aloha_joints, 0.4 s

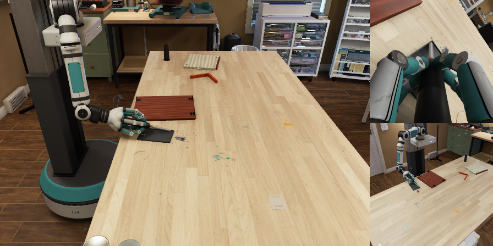R joints 70 79 86 95 69 -65, 469 -431 812, 93 16 -32, 12 -98 -14, 26, tips 0 -19 145, 18 -7 145, 14 16 146, -12 19 146, -20 -5 146. Torso joints 775. Base. Camera 684 -1569 1505, -2 86 -52, 100 2 0
[1.215, 1.371, 1.496, 1.664, 1.202, -1.138, 0.16, 0.000, -0.019, 0.145, 0.018, -0.007, 0.145, 0.014, 0.016, 0.146, -0.012, 0.019, 0.146, -0.020, -0.005, 0.146, 0.775, 0.000, 0.000, 0.000]

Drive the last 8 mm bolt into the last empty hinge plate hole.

[1.200, 1.373, 1.481, 1.665, 1.192, -1.119, 0.07, 0.000, 0.006, 0.130, -0.017, 0.005, 0.116, -0.010, -0.015, 0.116, 0.009, -0.011, 0.120, 0.015, 0.006, 0.118, 0.775, 0.000, 0.000, 0.000]
